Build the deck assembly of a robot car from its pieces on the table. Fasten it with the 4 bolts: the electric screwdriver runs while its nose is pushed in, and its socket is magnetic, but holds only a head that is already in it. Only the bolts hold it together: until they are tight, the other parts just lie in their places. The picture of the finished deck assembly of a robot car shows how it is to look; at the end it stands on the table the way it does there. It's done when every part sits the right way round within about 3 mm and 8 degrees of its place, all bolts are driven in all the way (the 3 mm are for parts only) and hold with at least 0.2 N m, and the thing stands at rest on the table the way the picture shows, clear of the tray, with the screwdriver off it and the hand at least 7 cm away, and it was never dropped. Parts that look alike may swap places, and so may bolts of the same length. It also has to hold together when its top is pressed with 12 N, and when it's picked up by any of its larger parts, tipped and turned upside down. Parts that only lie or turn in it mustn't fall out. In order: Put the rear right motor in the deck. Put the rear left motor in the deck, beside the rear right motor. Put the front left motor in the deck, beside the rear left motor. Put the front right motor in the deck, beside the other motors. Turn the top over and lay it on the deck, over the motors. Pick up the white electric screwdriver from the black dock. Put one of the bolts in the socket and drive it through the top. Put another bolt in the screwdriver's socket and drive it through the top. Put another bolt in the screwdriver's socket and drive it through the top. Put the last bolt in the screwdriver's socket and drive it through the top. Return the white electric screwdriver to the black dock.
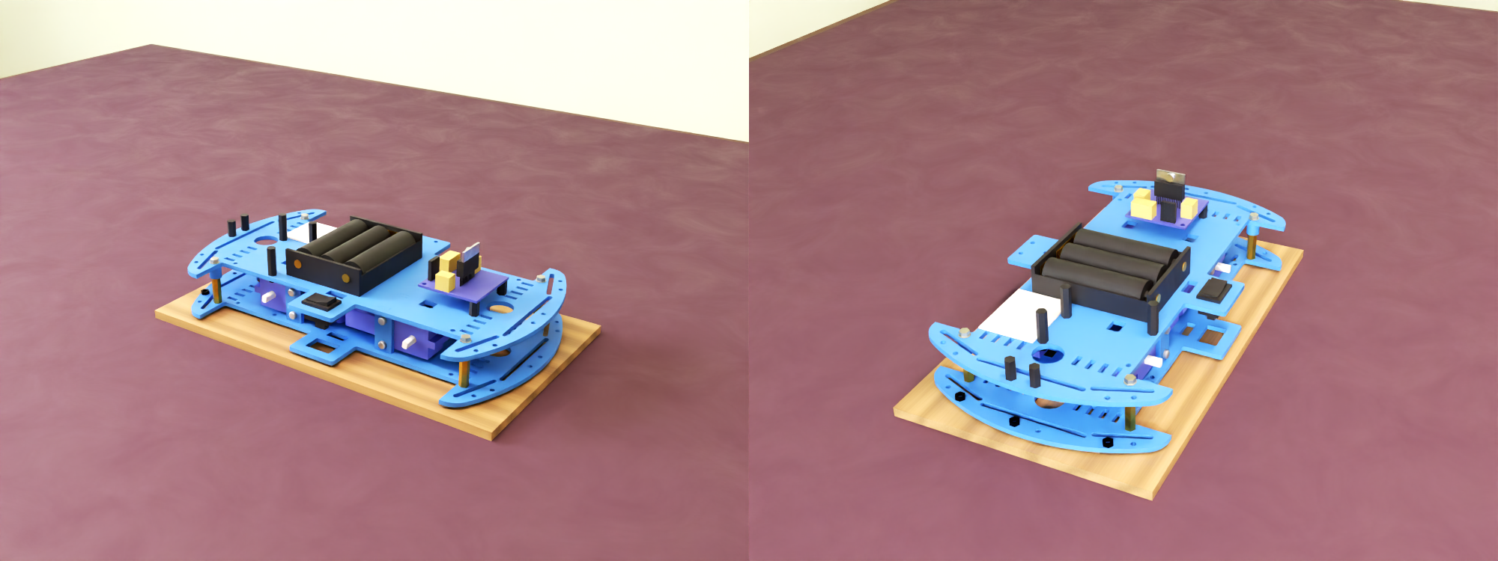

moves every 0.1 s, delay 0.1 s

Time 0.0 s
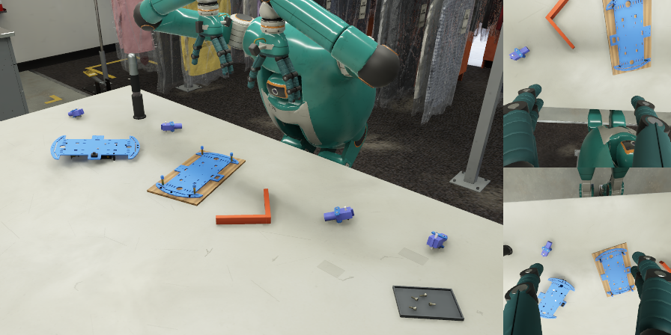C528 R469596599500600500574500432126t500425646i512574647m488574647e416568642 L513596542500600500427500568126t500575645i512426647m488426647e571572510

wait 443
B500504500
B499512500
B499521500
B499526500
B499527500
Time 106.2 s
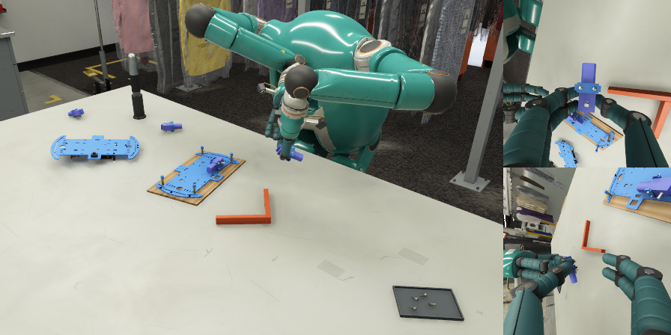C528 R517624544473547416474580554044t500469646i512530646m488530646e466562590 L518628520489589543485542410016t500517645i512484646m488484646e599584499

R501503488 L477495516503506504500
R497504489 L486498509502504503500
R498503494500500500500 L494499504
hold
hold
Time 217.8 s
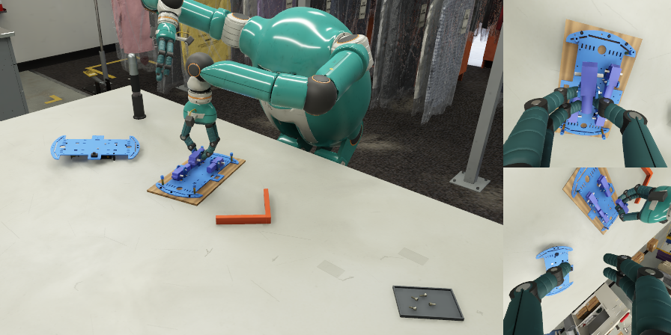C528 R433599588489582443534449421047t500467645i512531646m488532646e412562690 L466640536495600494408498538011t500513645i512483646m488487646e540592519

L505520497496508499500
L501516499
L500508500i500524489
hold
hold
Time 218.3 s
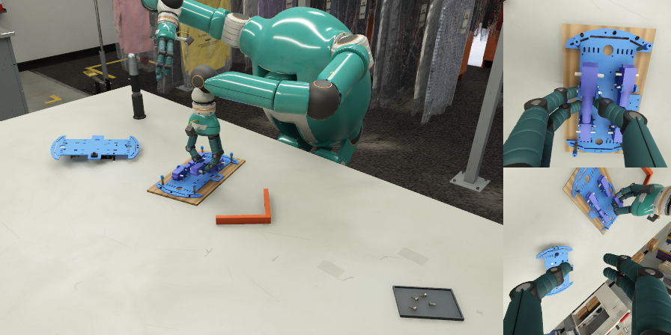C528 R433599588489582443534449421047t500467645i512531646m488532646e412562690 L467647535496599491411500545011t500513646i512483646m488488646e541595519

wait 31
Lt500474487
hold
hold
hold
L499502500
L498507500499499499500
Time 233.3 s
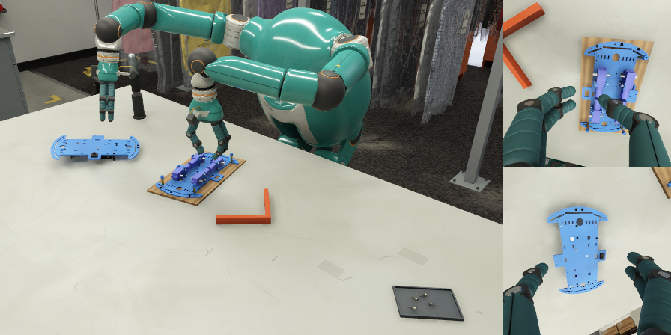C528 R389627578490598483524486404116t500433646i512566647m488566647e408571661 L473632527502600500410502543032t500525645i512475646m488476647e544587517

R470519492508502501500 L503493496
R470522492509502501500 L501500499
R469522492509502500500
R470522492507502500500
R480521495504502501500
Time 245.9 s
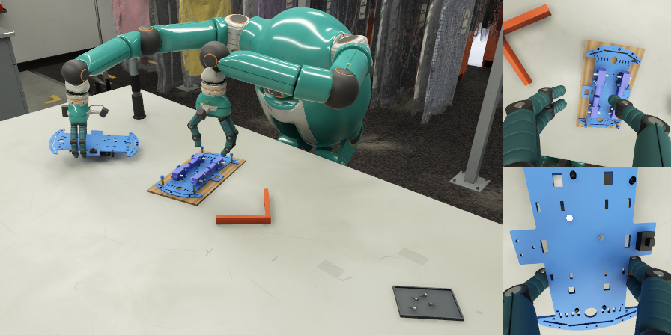C528 R371649573491600500516502401073t500452645i512543645m488543645e414585637 L475627526485599506407484532077t500548646i512453647m488453647e559588513

R525482492497521489500 L510490500509489517500e544502495
R529484491497523487500e501494501 L510490500511489516500
R530481490496524487500 L509486500511488517500
R531489493499523486500 L511492501513489516500
R528483492499522486500 L509488500513490517500
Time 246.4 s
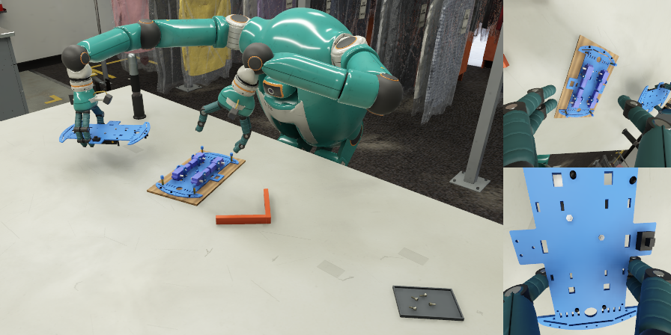C528 R384641568509600496481497402073t500452645i512543645m488543645e414582637 L480622526455588515412454508091t500555645i512447647m488447647e578589512

R526486493500520487500 L509490500513491515500
R523488494501519488500 L509491500513492514500
R524487492502520487500 L510491501514492515500
R526485491503521485500 L511491501515492516500
R526485492503520485500 L510491500516493516500
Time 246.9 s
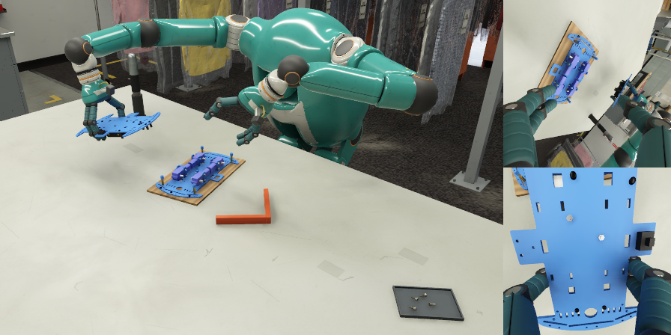C528 R400632564531594489442509419073t500452645i512543645m488543645e413581638 L485615527427563524432430476091t500555645i512447647m488447647e603590517

R524487493504519486500e500497502 L509491500515494515500
R524487493505518486500 L509491501515495514500
R526486492506518485500 L508491501516496514500
R528488492507519484500i500477498 L509492501518496515500
R529486492508519484500 L509490500520496517500
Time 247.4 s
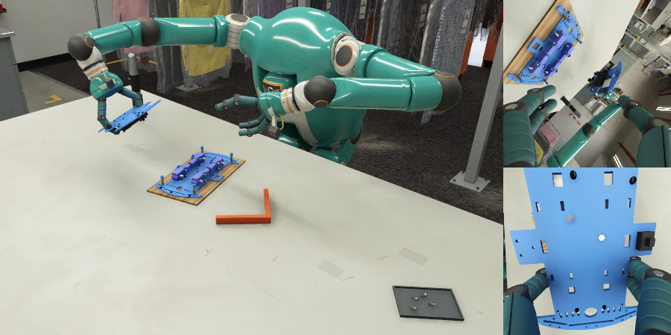C528 R413626560548586483424531443073t500452645i512543645m488543645e413580639 L489609527411536530454426452091t500555645i512447647m488447647e614592522

R527486493508517485500 L507489501520497517500
R524487493507515486500 L502490502518498515500
R524487493509515485500 L494494504511500510500
R527486493510516483500e499500502 L488499505505500504500
R529486492511515483500 L491500503501500501500
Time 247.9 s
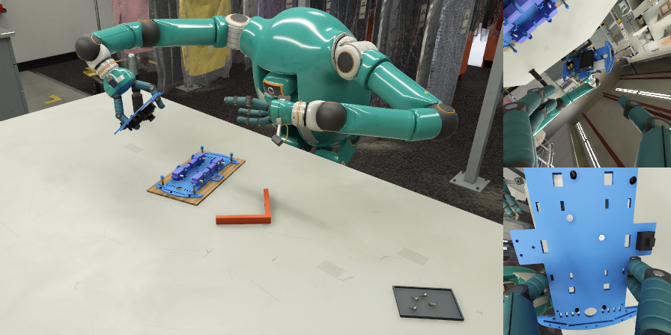C528 R430618555566572478425563479073t500453645i512543645m488543645e413581640 L490603529405500531476436427091t500555645i512447647m488447647e616615527

R527486493512514483500 L497500502
R527487493512513483500
R526487492511512484500e499514500
R526487492512512484500e500521498
R527487492514512482500e501522497
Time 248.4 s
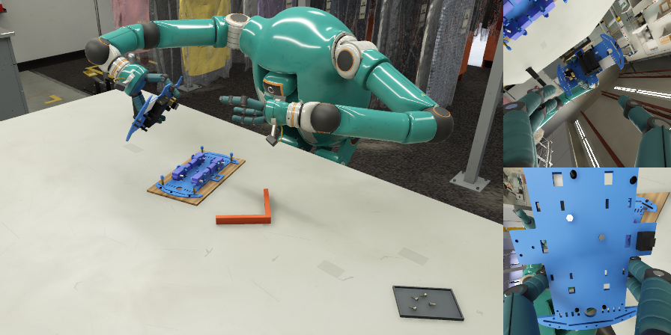C528 R445610551579555474447584512073t500453645i512543645m488543645e413587639 L488604529405500531476436427091t500555645i512447647m488447647e616615527

R526486492514510483500e502519496
R524490492513508484500
R525487492513508483500e504517494
R527484492515508482500e506521493
R529486492517507481500e507522492
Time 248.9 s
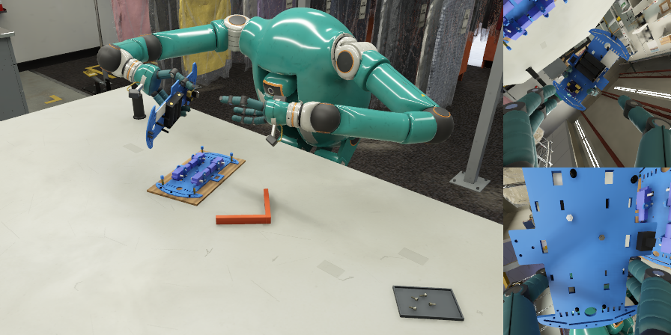C528 R458603547588537471476588540072t500453645i512543645m488543645e414594637 L488603529405500531476436427091t500555645i512447647m488447647e616615527

R529488491517506481500
R529486490517505481500
R529487491517505481500
R524489493514504485500
R516492496510502489500
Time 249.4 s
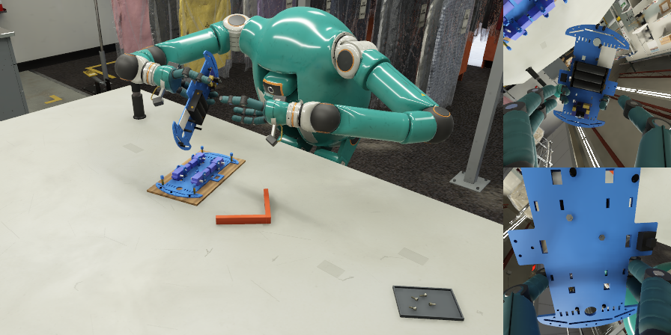C528 R475595542594513469514570570072t500453645i512543645m488543645e418603633 L488603529405500531476436427091t500555645i512447647m488447647e616615527

R508495498505501494500
hold
hold
hold
hold
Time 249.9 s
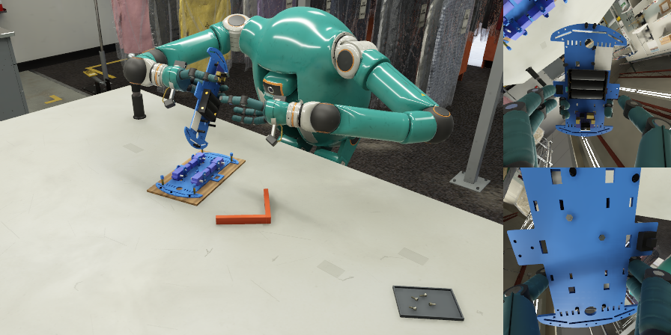C528 R478593541595508468519564574072t500453645i512543645m488542645e418604633 L488603529405500531476436427091t500555645i512447647m488447647e616615527

hold
hold
hold
hold
hold
hold
hold
hold
hold
hold
hold
hold
hold
hold
hold
hold
hold
hold
hold
Rm500476497
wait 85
L497500501500501500500
L492500502500503501500
L486501503500504501500
L481501504500504501500
L480500505500503501500
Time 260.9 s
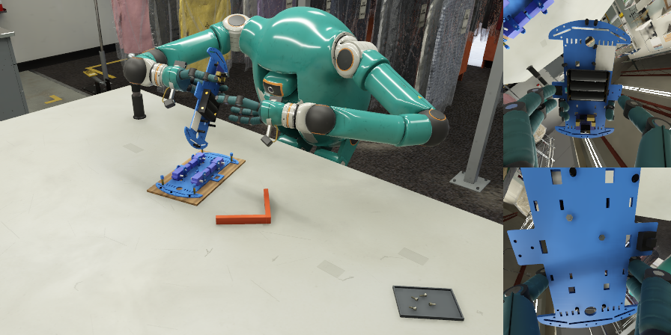C528 R478593541595508468519564574072t500453645i512543645m488542645e418604633 L485604530406499534474436428091t500555645i512447647m488447647e612617526

L482500505
L487499505
L491499504
L495499503500500500500t500489500i500508500m500506500
Lt500485500i500512500m500511500
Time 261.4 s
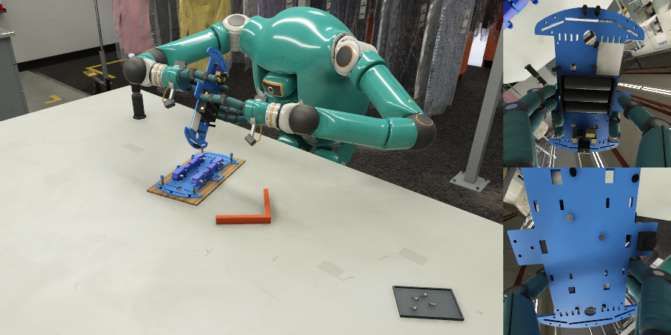C528 R478593541595508468519564574072t500453645i512543645m488542645e418604633 L476603533407498537473435429091t500555645i512447647m488447647e603618522

L499500500i500512500m500511500
L500500500t500498500i500505500m500510500
Lt500497500i500507500m500505500
Lt500484499i500516499m500513499
Lt500472495i500523497m500520497
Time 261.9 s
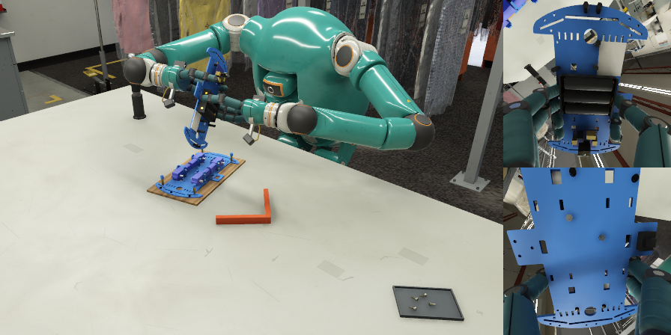C528 R478593541595508468520564574072t500453645i512543645m488542645e418604633 L476603533407498537473435429072t500545646i512456647m488456647e603618522

hold
Lt500468493i500527495m500524496
Lt500469493m500525496
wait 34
Rt500523498i500480499m500480499
Rt500509500i500491500m500491500
Rt500499500i500500501m500500501
Rt500499500i500501500m500501500
Rt500499500i500502500m500502500
R500500500t500499501i500502500m500502500
Rt500491501i500512500m500512500
Rt500480500i500522500m500522500
Rt500478500i500523500m500524500
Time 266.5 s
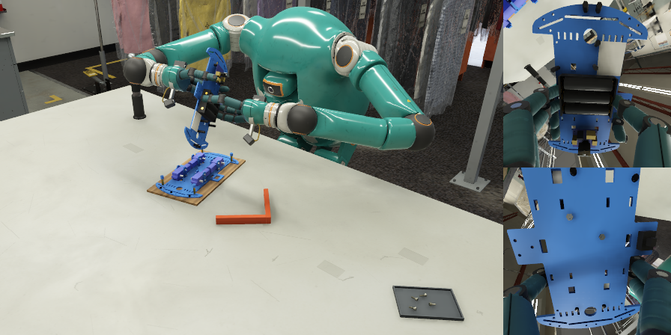C528 R478593541595508468520564574101t500439645i512557647m488557646e418604633 L476603533407498537473436429071t500544645i512456647m488456647e603618522

Rt500490500i500513500m500513500
Rt500498500i500503500m500503500
Rt500502500
Rt500501500
Rt500501500
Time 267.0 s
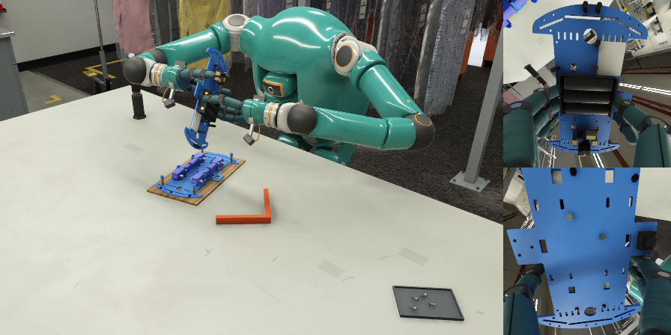C528 R478593541595508468519564574123t500429645i512570646m488570646e418604633 L476603533407498537473436429071t500544645i512456647m488456647e603618522

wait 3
R494499503
R485498506
R475498509
R469498510
R464498509501500503500 L498502501496500497500
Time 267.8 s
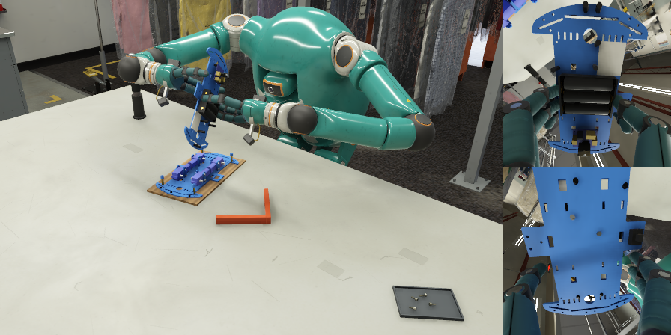C528 R472593543595508468519564574122t500430646i512569647m488569646e417604635 L476603533407498537473435429071t500544645i512456647m488456647e603618522

R463499507503500507500 L496505502491501494500
R464502503504500512500 L494508503486502489500
R467505500505500515500 L493511503482502485500
R464506503506500518500 L493511502480502485500
R459507507508500521500 L494510502482503486500
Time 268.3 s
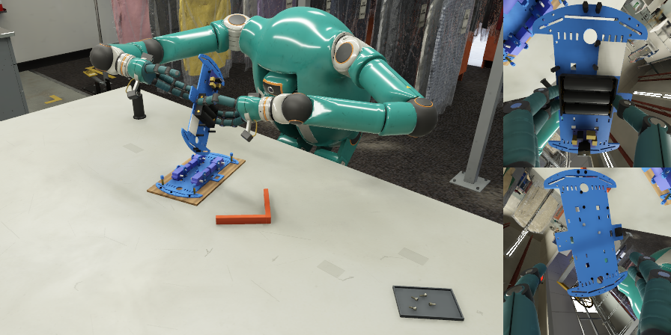C528 R453594546592524469510563577122t500430646i512569647m488569646e415595635 L473607534409520538461428443071t500544645i512456647m488456647e600603517

R456507514508500522500 L494510503483504486500
R456507520507500522500e499470503 L494510503482505486500
R457507524507500521500 L494510504482506485500
R459507526507500519500 L494510504483506485500
R461509528506500518500 L494511503484507485500
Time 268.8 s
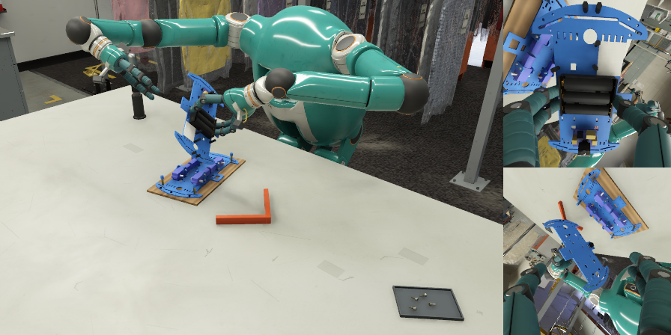C528 R429598554575561475487551585122t500430646i512569647m488569646e415580636 L470614536423555532437427473070t500544645i512456647m488456647e590588513

R463507531506500517500 L493509503485507486500
R464507534506500516500 L492510504486508485500
R464506535505500515500 L492511504485509484500
R465505536505500514500e494489524 L492511504486510484500
R466505536505499513500 L492511504487511484500e458493504
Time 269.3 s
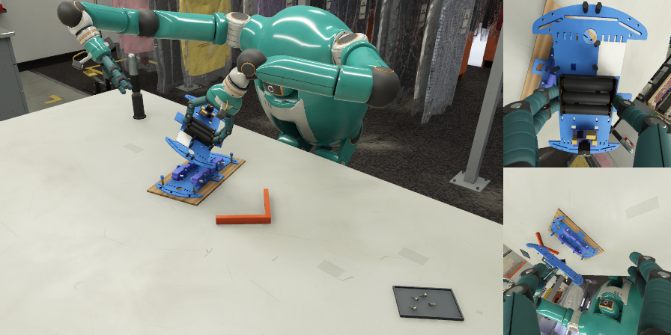C528 R406603573551585483473534590122t500430646i512569647m488569646e411573648 L466622537449584521415447505070t500544645i512456647m488456647e567582512

R466505537504499513500e495492526 L492511504488510484500
R467510539505500513500 L493515504489510483500e458498508
R468501539503500513500e497490529 L489505503489511484500
R469511541505500511500 L493517505489513480500e452499515
R470500539504500511500 L491511504490512483500
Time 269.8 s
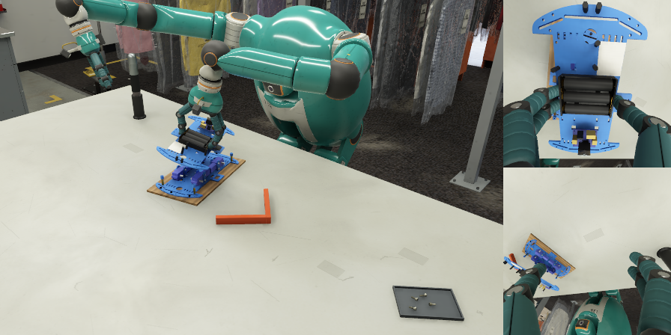C528 R387608594529595490466520592122t500430645i512569647m488569646e408570663 L463630539482598509407480532070t500544645i512456647m488456647e543581518

R471501538504500511500 L492517503492510486500
R471506539504500511500 L496523502495506491500
R471506540504500510500 L499519501
R472505541504500510500 L501512501500500499500
R474503539503500509500e503496526 L500504500500500500500
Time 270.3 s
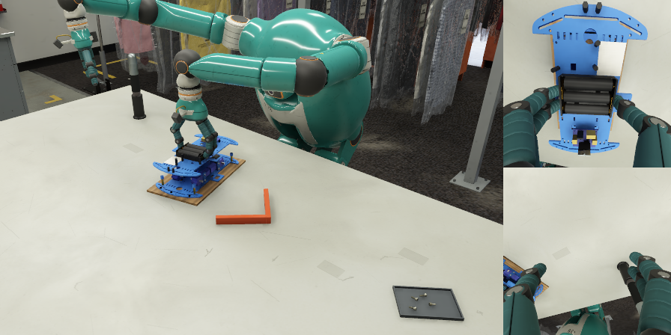C528 R372609614512599496464508593122t500430645i512569647m488569646e408569674 L461638540500600500411501545070t500544645i512456647m488456647e533582522

R479502531502500507500
R486501521502500505500
R492502510502500503500
R497500503
hold
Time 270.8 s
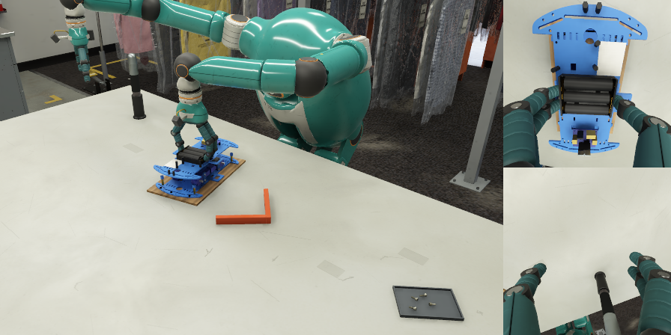C528 R362610628500600500463500593122t500430645i512569647m488569646e409568683 L461639540501600500411501545070t500544645i512456647m488456647e533582522

hold
hold
R500500500
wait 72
L500503501
L501508502501500500500
L501510501
L500508500
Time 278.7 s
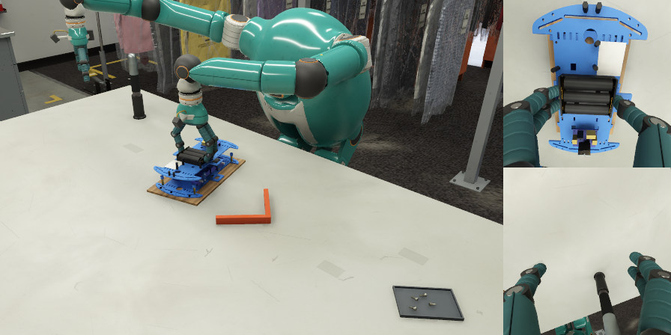C528 R362610628500600501463500593122t500430645i512569647m488569646e409568683 L461641540500600500411500545070t500544645i512456647m488456647e533583522

L500505500
L500504500
L500503500
L499503500
L498502500500499500500
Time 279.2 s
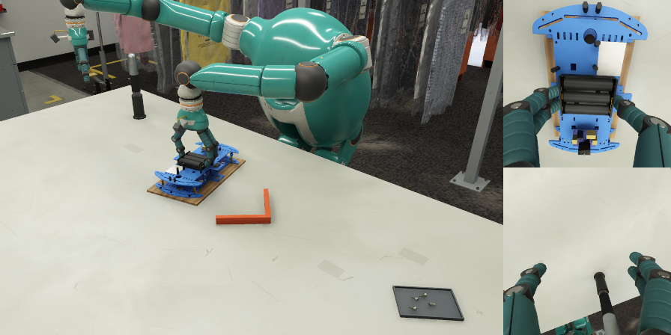C528 R362610628500600501463500593122t500430645i512569647m488569646e409568683 L461644540500600501411500545070t500544645i512456647m488456647e533585522

L498502501
L500502500
L503502498500501500500
L502502499
L498501501
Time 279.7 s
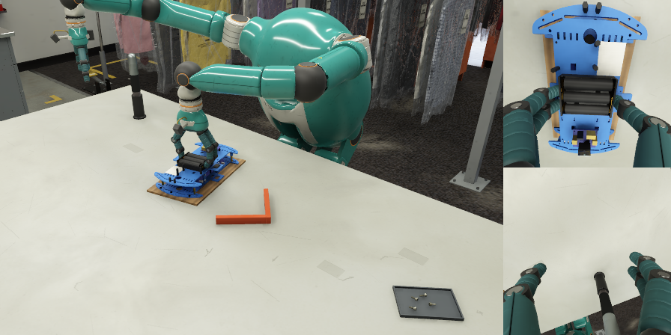C528 R362610628500600501463500593122t500430645i512569647m488569646e409568683 L461645540500600501411500545070t500544645i512456646m488457647e533585522

L499501500
L503501498501499500500
L502499499
L497499501500501500500
L498499501
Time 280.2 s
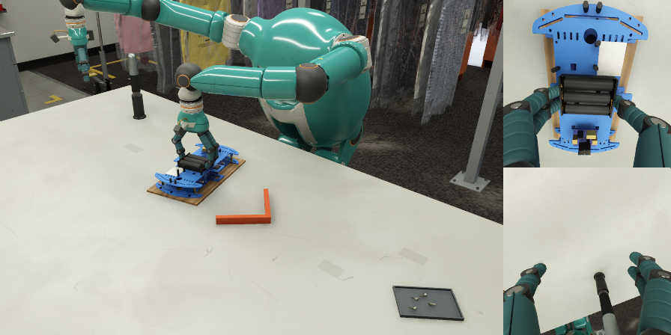C528 R362610628500600501463499593122t500430645i512569647m488569646e409568683 L461645540501600501410500544070t500544645i512456646m488457647e534585522

L503499499
L502499499500499500500
L497500501500498500500
L497500501500499500500
L502499498500501500500
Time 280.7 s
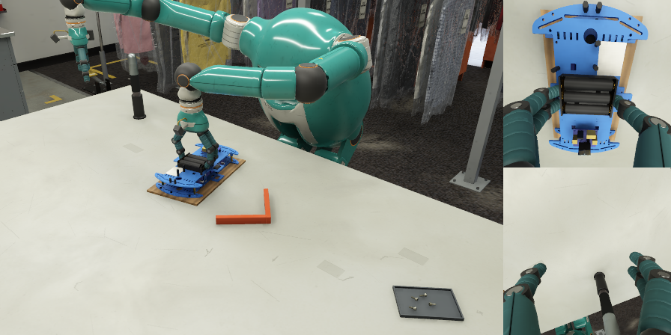C528 R362610628500600501463499593122t500430645i512569647m488569646e409568683 L461645540501600501410500544070t500544645i512456646m488457647e533585522

L501499499500502500500
L497499501
L498499500500499500500
L503500498500498500500
L502500498
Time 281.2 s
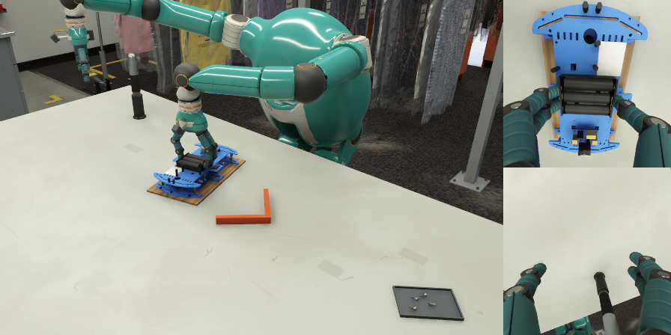C528 R362610628500600501463500593122t500430645i512569647m488569646e409568683 L460645540501600501411500545070t500544645i512456646m488457647e533585522

L497499501500501500500
L498499501
L503499499500501500500
L502500499
L498500502
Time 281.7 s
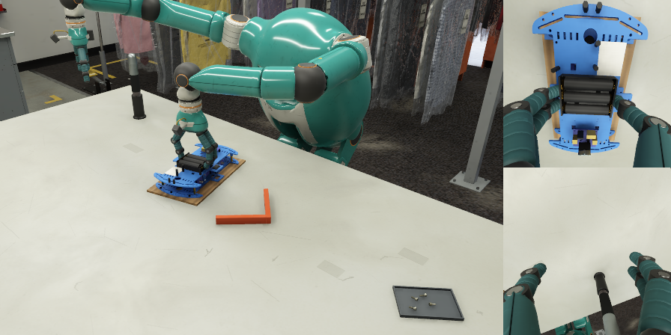C528 R362610628500600501463500593122t500430645i512569647m488569646e409568683 L461645539501600501411500545071t500544645i512456646m488457647e533585522

L497501503500499500500m500524497
L501500501
hold
L501501500
hold
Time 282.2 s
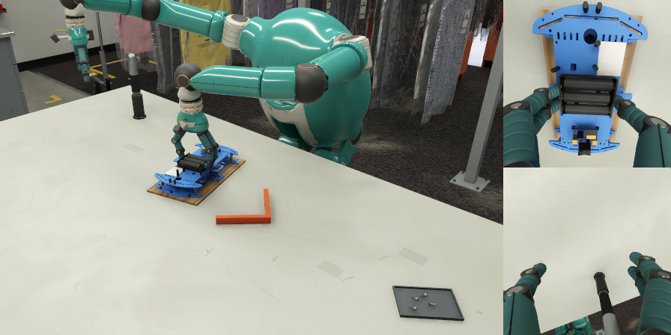C528 R362610628500600501463499593122t500430645i512569647m488569646e409568683 L461645540501600501410500544071t500544645i512456646m488456647e533586522

hold
Li500527495m500524496
Lt500472494i500525496m500523497
Lt500473495m500522497
Lt500474495i500524496m500521497
hold
Li500523496
Lt500475495
hold
Lm500520497
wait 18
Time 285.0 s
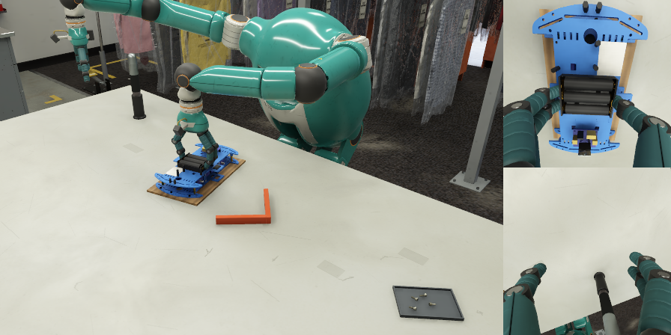C528 R362610628500600501463500593122t500430645i512569647m488569646e409568683 L461645540501600501410500544067t500543645i512458646m488458647e533586522

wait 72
R501499501t500504500i500496500m500495500 Lt500481497i500518498m500515498
R506497505500498500500t500512500i500488500m500487500 Lt500493500i500506500m500505500
R512493509500495500500i500488500m500487500 Lt500501500i500499500m500499500
R517491513500493500500t500509500i500489500m500488500 L499500500t500502500i500498500m500498500
R520489515500492500500t500505500i500488500m500487500 L499499500t500503500i500497500m500497500
